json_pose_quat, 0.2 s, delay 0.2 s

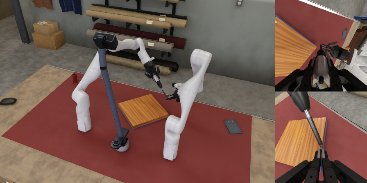R 481 -191 888, 19 66 -73, 81 -53 -27, 2. L 536 -58 1014, -22 -63 -74, 15 -77 62, 29. Camera -997 -499 2074, 74 29 -60, 37 -93 1
{"right": {"position": [0.481, -0.191, 0.888], "rotation": [0.275, -0.840, -0.400, -0.242], "gripper": 0.002}, "left": {"position": [0.536, -0.058, 1.014], "rotation": [0.335, 0.932, 0.035, -0.131], "gripper": 0.029}}

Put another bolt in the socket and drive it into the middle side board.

{"right": {"position": [0.484, -0.192, 0.890], "rotation": [0.276, -0.838, -0.404, -0.241], "gripper": 0.000}, "left": {"position": [0.536, -0.058, 1.015], "rotation": [0.336, 0.932, 0.035, -0.131], "gripper": 0.015}}
